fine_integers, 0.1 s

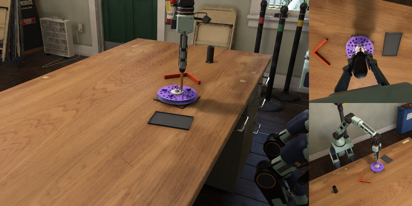R 527 266 165, 1 0 -100, -42 91 0, 32. Base. Camera 110 1312 509, 42 -81 -42, -89 -46 1
52745,26609,16527,-6801,30580,-40,3165,0,0,0

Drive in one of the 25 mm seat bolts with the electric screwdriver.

52698,26576,16330,-6798,30592,-41,0,0,20,0
